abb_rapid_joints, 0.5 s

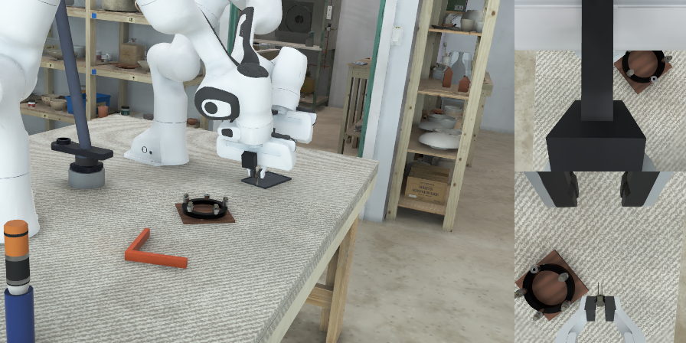R joints 26 21 13 127 30 23 -79, 510 14 131, -1 34 -94, 100 0 -1, 10. L joints -54 32 75 142 -14 21 -61, 510 108 172, 0 -46 -89, -100 -1 0, 24. Camera 952 -1217 528, -32 90 -29, 93 36 9
T_ROB_R: MoveAbsJ [26.1,21.3,12.8,126.7,30.3,23.3,-79.5], vmax, fine, tool0;
T_ROB_R: g_MoveTo 10.2;
T_ROB_L: MoveAbsJ [-54.2,32.4,74.8,141.7,-14.4,21.2,-60.9], vmax, fine, tool0;
T_ROB_L: g_MoveTo 24.0;

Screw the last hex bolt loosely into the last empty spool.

T_ROB_R: MoveAbsJ [31.0,20.8,7.3,126.2,21.1,25.9,-70.8], vmax, fine, tool0;
T_ROB_R: g_MoveTo 5.5;
T_ROB_L: MoveAbsJ [-54.3,31.3,75.2,141.4,-14.4,22.5,-60.5], vmax, fine, tool0;
